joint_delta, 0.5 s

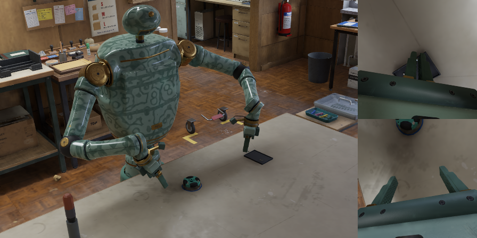R joints 31 40 -31 106 -147 108 92, 431 -199 864, 0 42 -91, 100 1 0, 90. L joints 48 61 -65 101 99 -85 104, 414 312 810, -4 -19 -98, -70 70 -11, 6. Torso joints 338. Base. Camera 1682 -1003 1797, -73 54 -41, 61 79 -4

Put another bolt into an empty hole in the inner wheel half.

L469406526472633599548501 B500500500
